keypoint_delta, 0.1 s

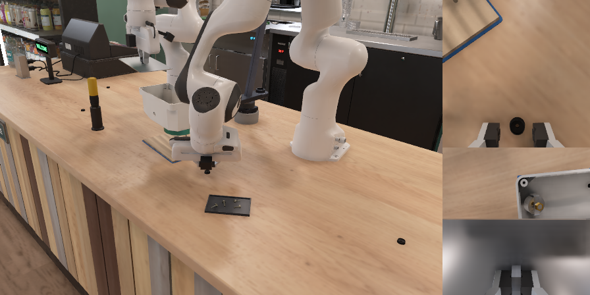R -251 260 1264, -1 100 2, 52 2 -85, 7. L -32 514 1008, 0 87 50, 100 0 0, 30. Camera 547, 1 42 91, 100 -2 0

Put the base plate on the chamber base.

R540508465506500490500499504 L500500500
